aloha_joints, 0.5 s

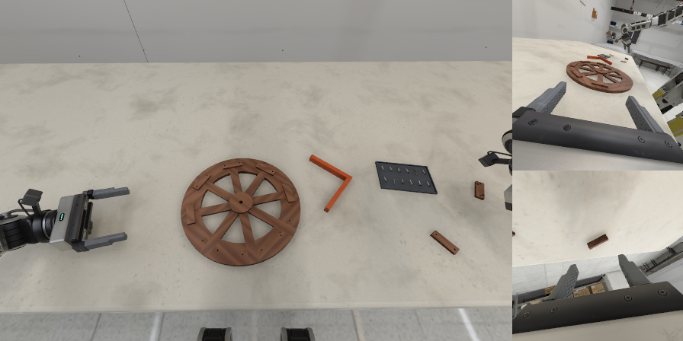R joints 52 73 -76 82 56 -99 -18, 313 -587 102, -42 -50 -76, 55 -80 23, 74. L joints 13 63 -53 66 -9 76 -134, 355 309 65, 27 -96 -11, -96 -27 0, 109. Torso joints 441. Base. Head 0 53. Camera 114 0 546, 60 0 -80, 0 -100 0
[0.224, 1.098, -0.930, 1.151, -0.158, 1.325, -2.335, 0.99, 0.914, 1.278, -1.320, 1.426, 0.980, -1.725, -0.317, 0.67, 0.441, 0.000, 0.000, 0.000, 0.001, 0.925]

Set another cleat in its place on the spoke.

[0.224, 1.099, -0.930, 1.152, -0.158, 1.325, -2.335, 0.99, 0.885, 1.068, -1.424, 0.968, 0.936, -1.675, -0.673, 0.64, 0.441, 0.000, 0.000, 0.000, 0.000, 0.925]
